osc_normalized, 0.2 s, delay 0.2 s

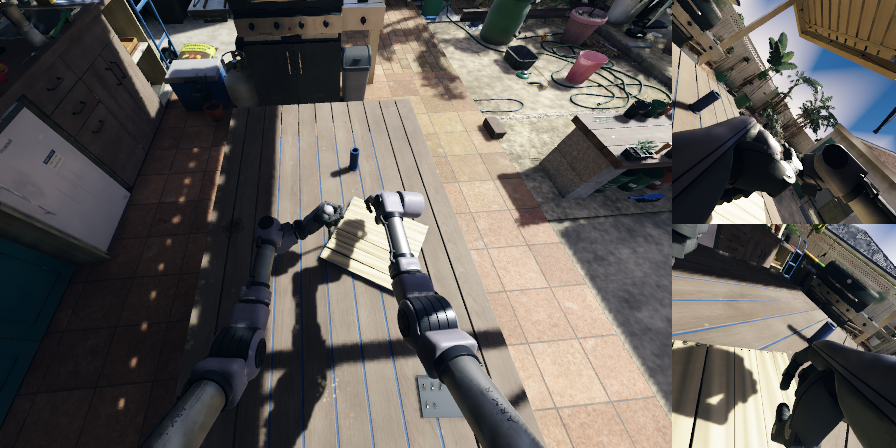R 696 -141 829, 0 1 -100, 91 42 0, 6, tips 15 31 109, 22 61 110, 5 44 74, -11 40 66, -27 38 59. L 599 -38 970, -26 -96 11, -96 25 -8, 0, tips 36 -61 104, 21 -36 70, 5 -35 70, -11 -31 64, -26 -32 58. Base. Head 0 60. Camera 227 0 1578, 50 0 -87, 0 -100 0

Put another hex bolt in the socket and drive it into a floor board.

[0.000, 0.000, 0.000, 0.000, 0.000, 0.000, 0.88, 0.000, 0.000, 0.000, 0.000, 0.000, 0.000, 0.000, 0.000, 0.000, 0.000, 0.000, 0.000, 0.000, 0.000, 0.000, -0.002, -0.006, 0.004, 0.000, 0.000, 0.000, 1.00, 0.000, 0.000, 0.000, 0.000, 0.000, 0.000, 0.000, 0.000, 0.000, 0.000, 0.000, 0.000, 0.000, 0.000, 0.000, 0.000, 0.000, 0.000, 0.000, 0.000]
